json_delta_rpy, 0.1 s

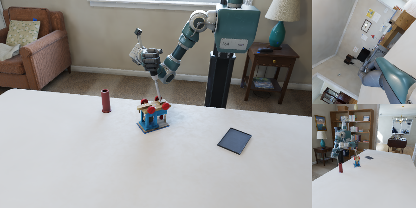R 480 -292 329, 34 92 17, 94 -35 4, 0, tips 36 65 102, 21 41 65, 5 39 66, -9 33 65, -22 31 65. Base. Camera 1398 -189 662, -85 -13 -51, -16 99 1

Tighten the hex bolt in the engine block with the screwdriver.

{"arm": {"position": {"x": 1.8, "y": 4.4, "z": -0.4}, "rotation": {"roll": -1.1, "pitch": 0.3, "yaw": 0.1}}}
